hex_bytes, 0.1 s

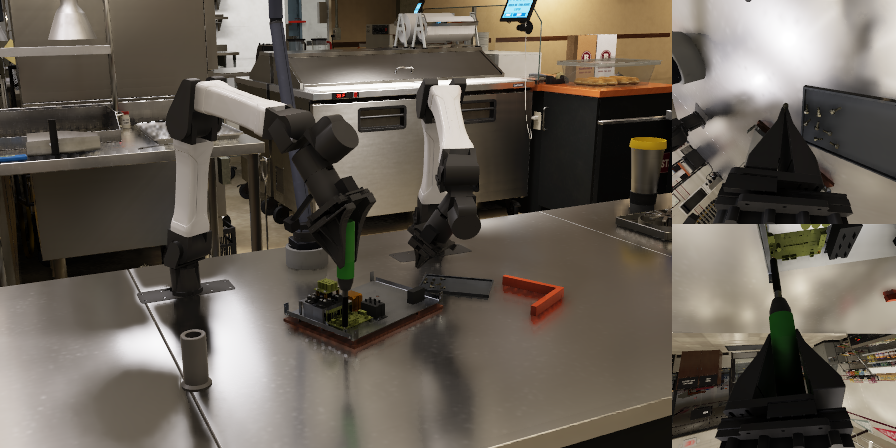R 9 394 1204, 48 79 -39, 62 1 79, 30. L 175 508 1515, -51 84 18, 70 53 -48, 1. Camera 1307, 0 26 96, 100 2 0

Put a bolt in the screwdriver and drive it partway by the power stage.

800800800800800800BA57F478381189A7CB670FFF
